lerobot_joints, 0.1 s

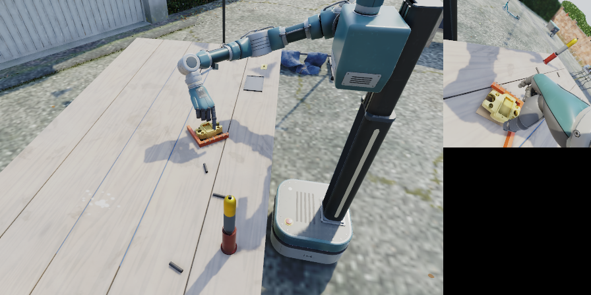R joints 67 5 -69 54 98 -88 -87, 537 104 846, -1 0 -100, -66 75 1, 60, tips 15 -3 124, 16 100 125, 6 43 74, -10 40 66, -21 39 60. Torso joints 676. Base. Camera 301 973 1538, 15 -71 -69, -98 -20 -1
{"j1.pos": 66.8, "j2.pos": 5.0, "j3.pos": -69.3, "j4.pos": 53.9, "j5.pos": 97.9, "j6.pos": -88.4, "j7.pos": -87.0, "grip.pos": 63, "thumb_x.pos": 15.2, "thumb_y.pos": -3.4, "thumb_z.pos": 124.2, "index_x.pos": 15.5, "index_y.pos": 100.5, "index_z.pos": 125.0, "middle_x.pos": 6.4, "middle_y.pos": 43.3, "middle_z.pos": 74.3, "ring_x.pos": -9.7, "ring_y.pos": 40.3, "ring_z.pos": 65.6, "little_x.pos": -21.1, "little_y.pos": 39.1, "little_z.pos": 59.7, "t1.pos": 676.4, "forward.pos": 0.0, "left.pos": 0.0, "turn_left.pos": 0.0}

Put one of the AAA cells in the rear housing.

{"j1.pos": 67.4, "j2.pos": 5.3, "j3.pos": -68.9, "j4.pos": 54.8, "j5.pos": 98.1, "j6.pos": -88.9, "j7.pos": -86.2, "grip.pos": 46, "thumb_x.pos": 15.2, "thumb_y.pos": 8.6, "thumb_z.pos": 117.2, "index_x.pos": 15.5, "index_y.pos": 87.5, "index_z.pos": 122.0, "middle_x.pos": 6.5, "middle_y.pos": 43.3, "middle_z.pos": 74.1, "ring_x.pos": -9.7, "ring_y.pos": 40.3, "ring_z.pos": 65.7, "little_x.pos": -21.0, "little_y.pos": 39.1, "little_z.pos": 59.8, "t1.pos": 676.5, "forward.pos": 0.0, "left.pos": -0.2, "turn_left.pos": 0.0}
